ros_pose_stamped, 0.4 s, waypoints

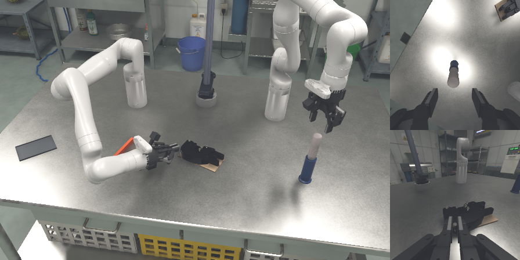R 443 -73 82, -74 62 -25, 65 76 0, 8. L 445 432 273, 0 0 -100, -80 -60 0, 62. Camera 1390 157 978, -76 -12 -64, -15 99 0
right_pose: {position: {x: 0.4425, y: -0.0726, z: 0.0821}, orientation: {x: -0.272, y: -0.743, z: -0.211, w: 0.574}}
right_gripper: {position: 0.0082}
left_pose: {position: {x: 0.4448, y: 0.4320, z: 0.2734}, orientation: {x: 0.896, y: -0.445, z: -0.001, w: 0.000}}
left_gripper: {position: 0.0624}

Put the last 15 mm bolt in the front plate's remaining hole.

right_pose: {position: {x: 0.4364, y: -0.0682, z: 0.0819}, orientation: {x: -0.272, y: -0.744, z: -0.211, w: 0.574}}
right_gripper: {position: 0.0004}
